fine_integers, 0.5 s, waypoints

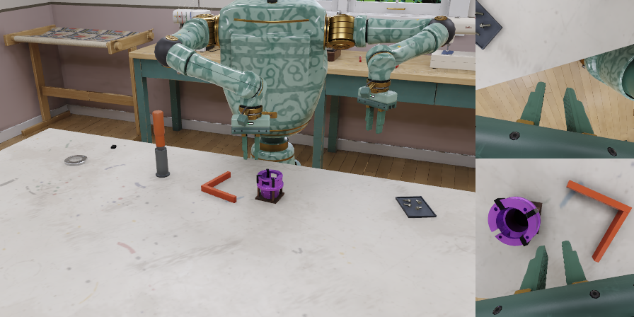R 491 -16 118, 6 1 -100, 10 -99 0, 22. L 354 350 173, 0 0 -100, -68 -73 0, 27. Base. Camera 1846 183 705, -90 -16 -40, -17 99 -1
49062,-1612,11814,-31296,-1615,-889,2156,35365,34951,17277,-29196,11487,38,2698,0,0,0

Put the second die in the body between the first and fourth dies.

51032,-9550,15435,-30486,5230,-2248,2556,35357,34968,17275,-29193,11485,39,2698,18,4,2
